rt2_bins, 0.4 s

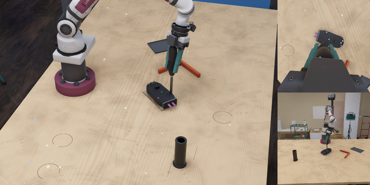R 412 -9 164, -13 -22 -97, -86 52 0, 32. Camera 686 -1460 1160, -21 77 -60, 96 26 -1

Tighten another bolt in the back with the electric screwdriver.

0 128 128 128 128 128 128 254
